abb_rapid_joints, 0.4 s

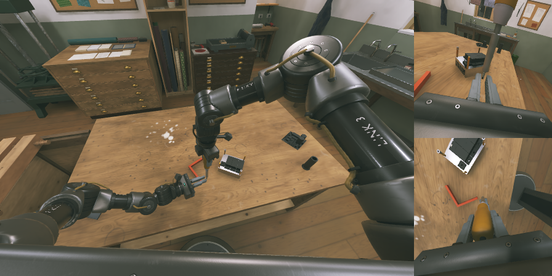R joints 105 -5 -118 97 -59 12 72, 460 15 283, -1 1 -100, -86 -50 0, 34. L joints 37 33 -106 87 32 9 -133, 451 32 108, 47 -87 -16, -88 -48 1, 11. Torso joints 870. Base. Camera 129 3 803, 66 2 -75, 3 -100 0
T_ROB_R: MoveAbsJ [104.9,-5.2,-117.5,97.2,-59.2,11.6,71.9], vmax, fine, tool0;
T_ROB_R: g_MoveTo 34.1;
T_ROB_L: MoveAbsJ [37.0,32.5,-105.5,87.4,32.1,9.3,-132.8], vmax, fine, tool0;
T_ROB_L: g_MoveTo 10.9;
Set_torso [869.9];
Set_base [0.0,0.0,0.0];

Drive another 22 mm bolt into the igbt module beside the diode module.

T_ROB_R: MoveAbsJ [104.2,-0.2,-117.0,98.8,-60.8,10.4,80.6], vmax, fine, tool0;
T_ROB_R: g_MoveTo 0.0;
T_ROB_L: MoveAbsJ [36.9,43.2,-104.2,94.1,26.3,10.4,-117.4], vmax, fine, tool0;
